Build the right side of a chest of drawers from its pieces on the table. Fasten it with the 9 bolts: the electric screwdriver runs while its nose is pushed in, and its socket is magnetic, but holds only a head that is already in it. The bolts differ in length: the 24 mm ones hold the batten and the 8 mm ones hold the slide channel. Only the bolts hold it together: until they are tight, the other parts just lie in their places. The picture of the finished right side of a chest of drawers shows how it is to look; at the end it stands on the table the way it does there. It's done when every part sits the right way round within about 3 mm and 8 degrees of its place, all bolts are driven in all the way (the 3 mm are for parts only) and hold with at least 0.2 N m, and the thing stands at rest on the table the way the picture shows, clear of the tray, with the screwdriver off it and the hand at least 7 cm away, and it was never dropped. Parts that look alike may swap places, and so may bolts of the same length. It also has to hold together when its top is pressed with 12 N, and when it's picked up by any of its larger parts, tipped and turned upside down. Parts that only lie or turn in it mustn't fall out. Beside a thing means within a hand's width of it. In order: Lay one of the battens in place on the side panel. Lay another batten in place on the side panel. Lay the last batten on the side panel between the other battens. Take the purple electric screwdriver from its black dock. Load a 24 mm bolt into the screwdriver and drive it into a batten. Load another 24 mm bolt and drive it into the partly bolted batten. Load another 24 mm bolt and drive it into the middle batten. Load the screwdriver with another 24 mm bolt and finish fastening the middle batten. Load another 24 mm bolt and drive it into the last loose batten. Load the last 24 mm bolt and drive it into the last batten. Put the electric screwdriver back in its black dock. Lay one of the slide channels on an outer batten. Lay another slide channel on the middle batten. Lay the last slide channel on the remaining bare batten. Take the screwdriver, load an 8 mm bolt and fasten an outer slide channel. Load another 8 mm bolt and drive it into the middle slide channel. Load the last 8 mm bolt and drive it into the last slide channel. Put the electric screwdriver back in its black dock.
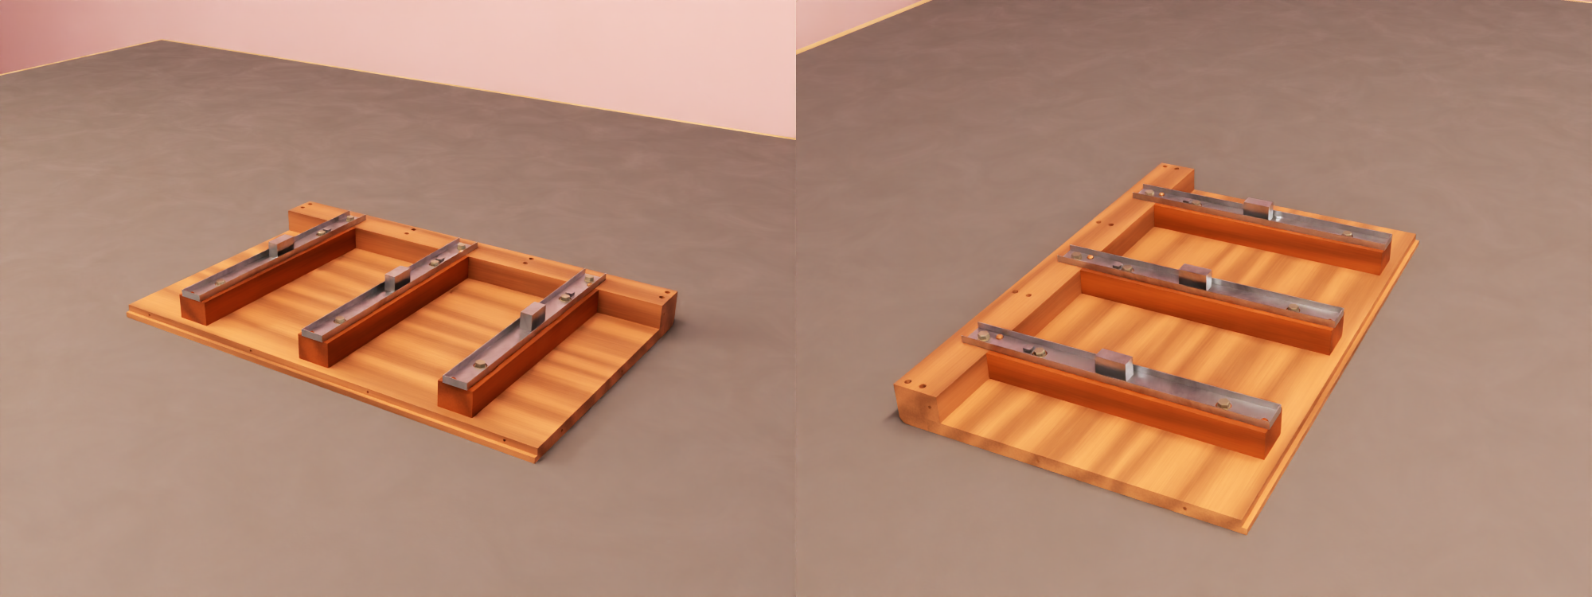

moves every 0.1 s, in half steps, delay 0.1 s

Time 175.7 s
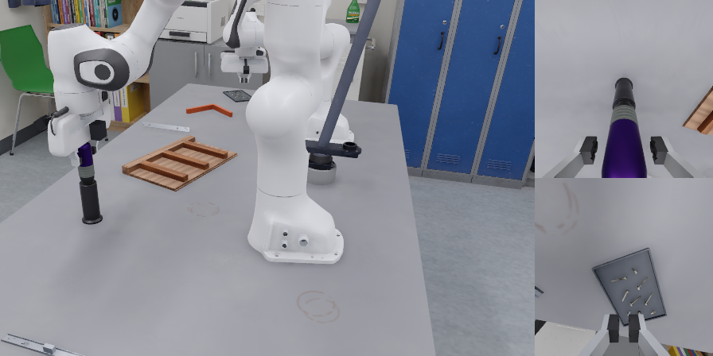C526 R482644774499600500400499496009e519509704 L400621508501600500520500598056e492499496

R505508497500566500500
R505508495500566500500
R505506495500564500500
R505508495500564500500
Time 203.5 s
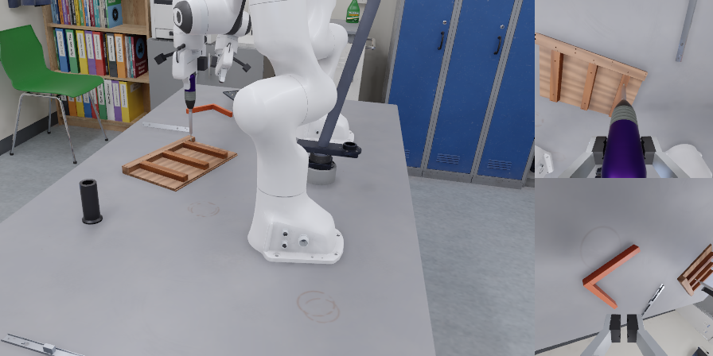C526 R462633731491589455527458413006e523503692 L445608621501600500520500598035e491505524

R528524599538446511500
R526532599537446508500
R527538595534446505500
R525546586530450502500
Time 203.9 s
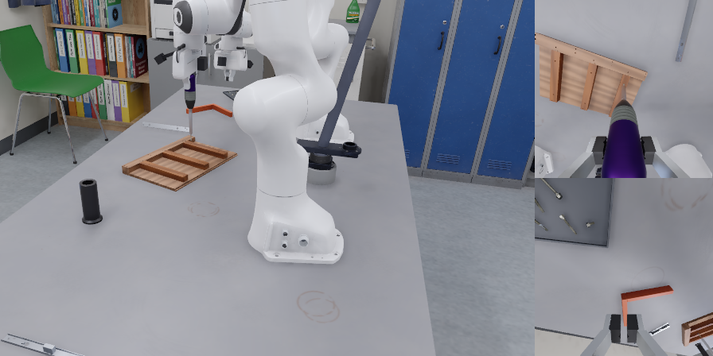C526 R467637752496597477563485424006e521506696 L445608621501600500520500598035e491505524

R518548576529456502500
R512548560523466500500
R510544544517476499500
R506536529511484499500
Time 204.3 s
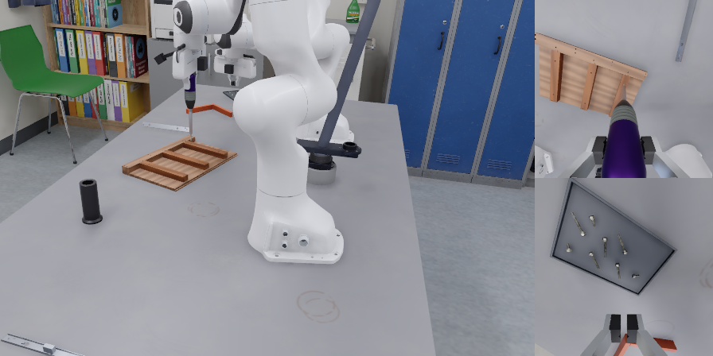C526 R472647768499600495585498447006e516511704 L445608621501600500520500598035e491505524

R502526513506492500500
R503516505
hold
hold
